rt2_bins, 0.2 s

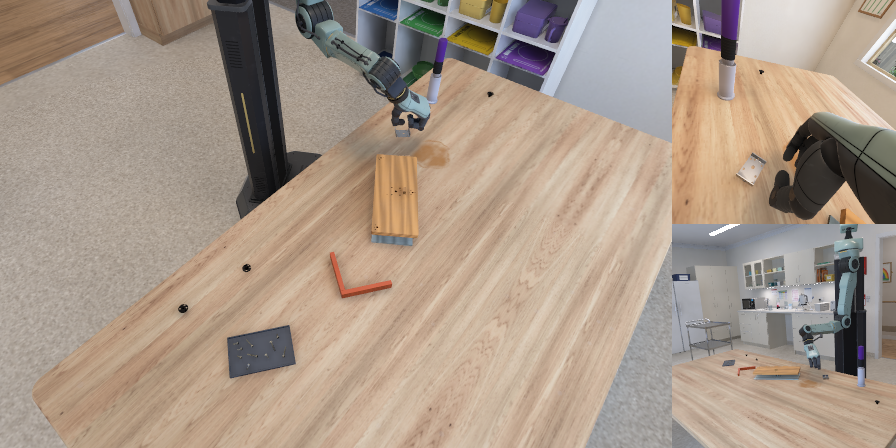R 467 -201 71, -12 15 -98, 96 28 -7, 8, tips 22 37 129, 24 76 131, 8 53 89, -13 48 80. Base. Camera 437 -1346 945, -11 62 -78, 98 18 0

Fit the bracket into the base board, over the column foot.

0 115 128 113 128 119 111 245 128 131 125 129 121 124 128 128 126 128 128 126 128 128 128
